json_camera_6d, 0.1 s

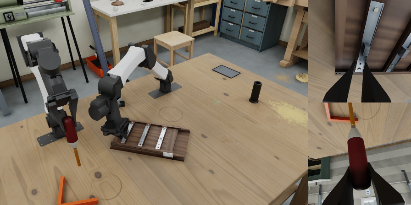R -268 73 815, 39 92 -9, 84 -32 43, 35. L -129 143 1095, 16 92 36, 95 -4 -32, 20. Camera 782, -2 -82 -58
{"right": {"position": [-0.268, 0.073, 0.815], "rotation": [-0.368, 0.245, 0.897, 0.844, -0.317, 0.433], "gripper": 0.035}, "left": {"position": [-0.129, 0.143, 1.095], "rotation": [0.283, -0.392, 0.875, 0.946, -0.036, -0.322], "gripper": 0.020}}

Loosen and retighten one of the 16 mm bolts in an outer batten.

{"right": {"position": [-0.268, 0.073, 0.815], "rotation": [-0.369, 0.245, 0.897, 0.844, -0.317, 0.433], "gripper": 0.030}, "left": {"position": [-0.129, 0.143, 1.095], "rotation": [0.283, -0.392, 0.875, 0.946, -0.037, -0.323], "gripper": 0.020}}
